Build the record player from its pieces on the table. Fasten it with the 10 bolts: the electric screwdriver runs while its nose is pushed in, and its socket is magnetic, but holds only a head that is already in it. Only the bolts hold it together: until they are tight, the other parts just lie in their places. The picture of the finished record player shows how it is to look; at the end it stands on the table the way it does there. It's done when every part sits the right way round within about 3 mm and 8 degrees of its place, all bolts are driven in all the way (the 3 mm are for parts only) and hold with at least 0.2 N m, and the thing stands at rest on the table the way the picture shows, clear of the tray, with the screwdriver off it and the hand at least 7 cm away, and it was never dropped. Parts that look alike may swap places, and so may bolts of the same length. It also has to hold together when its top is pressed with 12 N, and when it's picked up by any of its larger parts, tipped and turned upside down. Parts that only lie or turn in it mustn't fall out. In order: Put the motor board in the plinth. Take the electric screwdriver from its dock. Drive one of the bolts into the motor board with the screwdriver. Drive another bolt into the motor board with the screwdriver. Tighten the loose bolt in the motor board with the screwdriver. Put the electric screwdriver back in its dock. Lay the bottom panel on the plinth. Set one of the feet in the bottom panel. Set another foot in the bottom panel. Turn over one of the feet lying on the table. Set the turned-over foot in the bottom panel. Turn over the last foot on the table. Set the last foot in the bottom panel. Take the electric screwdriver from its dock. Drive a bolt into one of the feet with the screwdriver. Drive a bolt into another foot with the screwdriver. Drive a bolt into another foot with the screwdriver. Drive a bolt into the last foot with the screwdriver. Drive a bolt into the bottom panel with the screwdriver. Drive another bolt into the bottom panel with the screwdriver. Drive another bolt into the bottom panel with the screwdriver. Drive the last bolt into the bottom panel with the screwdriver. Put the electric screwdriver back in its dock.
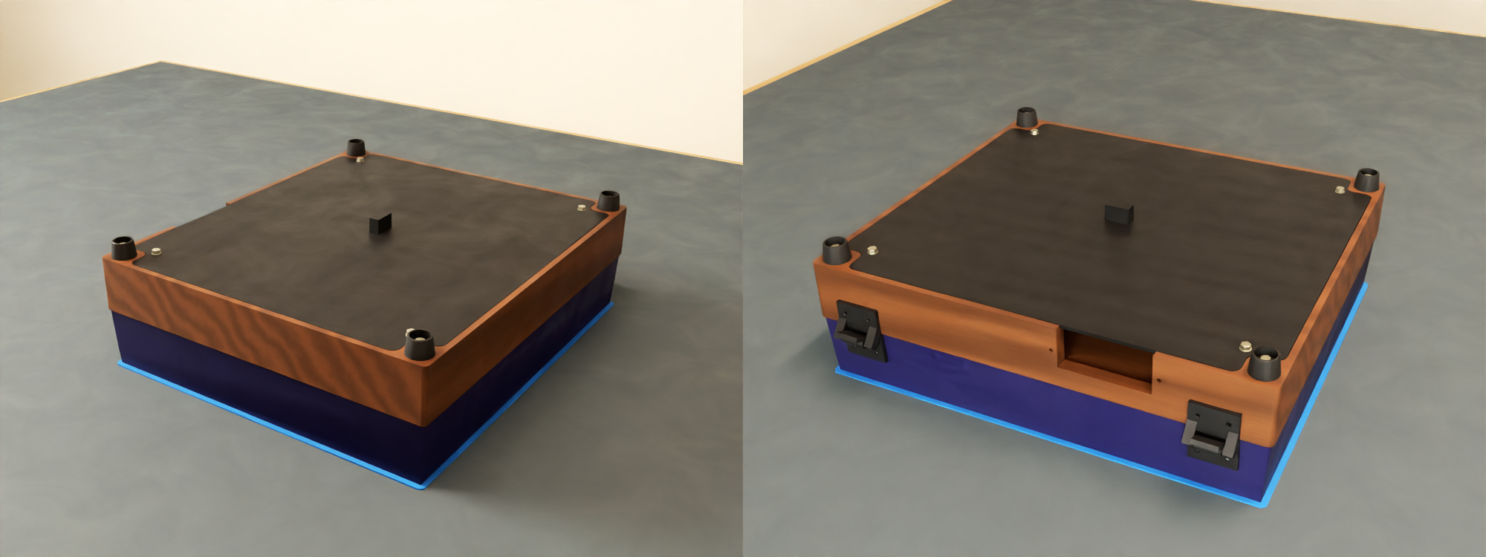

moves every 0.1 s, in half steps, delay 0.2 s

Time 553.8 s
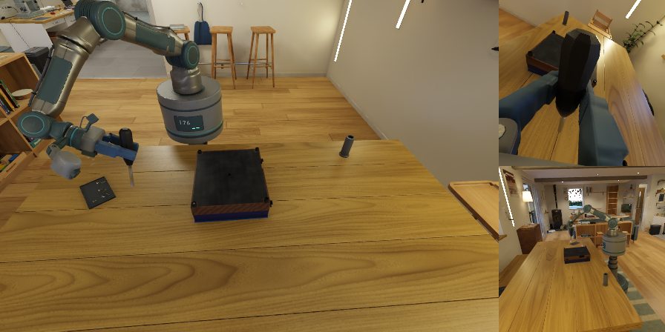C541 R408620396590544504512484402031e384536464

R406534545494496505500
R406538542495496504500
R412538537495496504500
R424536533497496502500
R444528525
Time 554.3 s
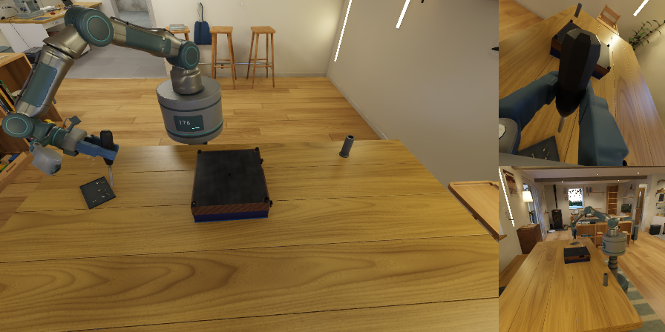C541 R384629407588547504516479404031e371543468

R463518518500498503500
R482508509
hold
hold
hold
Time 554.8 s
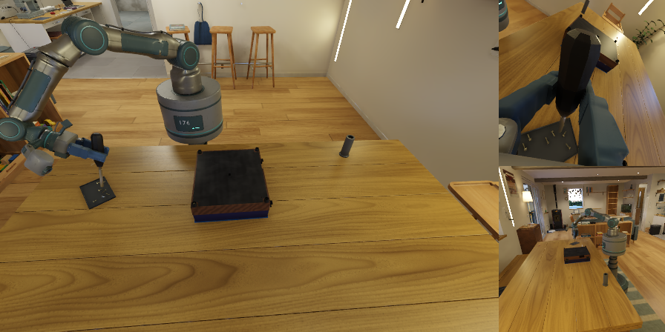C541 R375634411588548505517478404031e366548469

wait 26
R501498504
R500502507
R500508510
R497516512
R496520511500502500500
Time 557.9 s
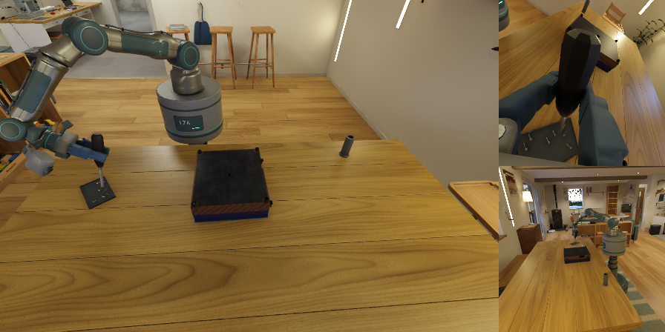C541 R375635411587548505517478404031e366548469

R497518510
R499514506
R501508504
hold
hold
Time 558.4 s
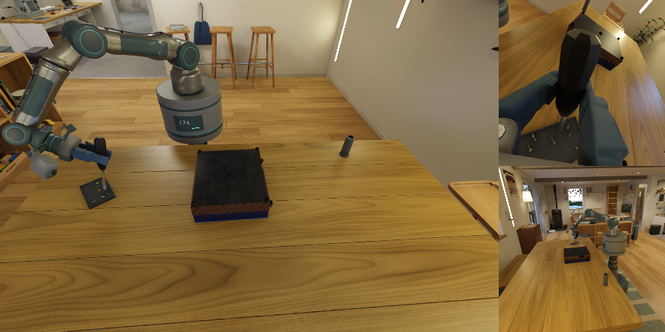C541 R374640413588548504516478404031e364551469

R501496502
hold
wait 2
R501496504
R499498506
R499500506
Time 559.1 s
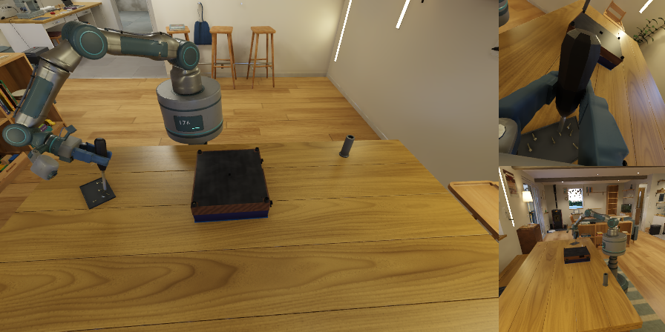C541 R374641413588548504517478404031e364551469

R501500504
R502500503
hold
R502500503
R502500503
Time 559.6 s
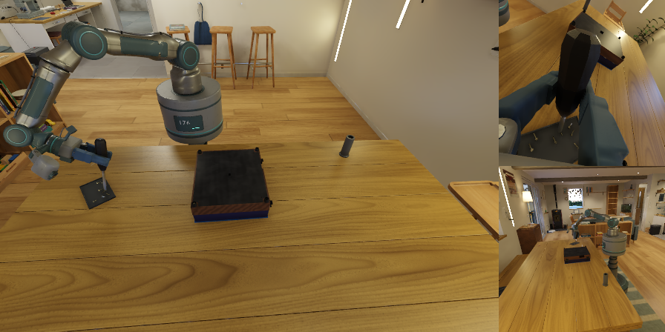C541 R374642413588548504516478404031e364552469

R501500502
R501496502
hold
hold
hold
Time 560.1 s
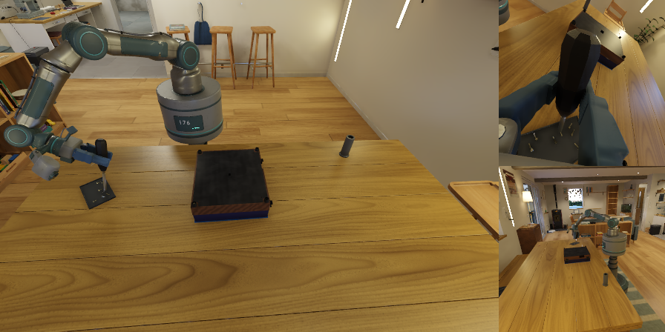C541 R374642413588548504517478404031e364552469

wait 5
R500498500500502500500
R498498497500504500500
R493498490500510500500
R488498484500516500500
R483498481500522500500
R480498477500526500500
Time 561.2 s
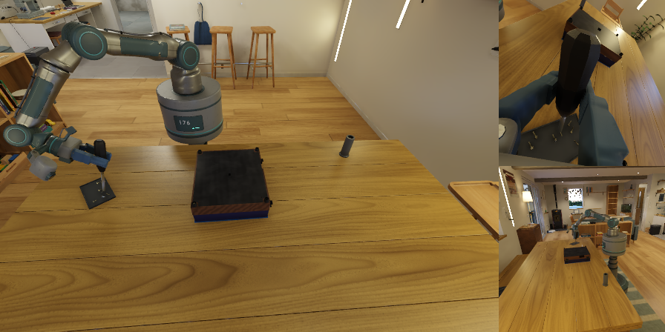C541 R372642411588548498510478403031e363552470

R477498477500528500500
R476496478500530500500
R475496481500532500500
R475496487500532500500
R473496491502532499500
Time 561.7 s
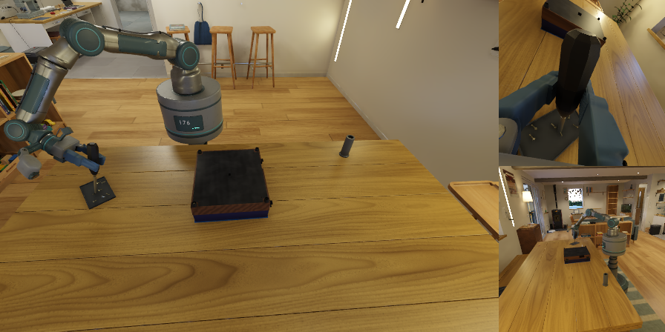C541 R367642405585548479489478403031e360550473

R472496493503532498500
R471496495504532495500
R468494497504532492500
R463494501506530488500
R461494505506528485500
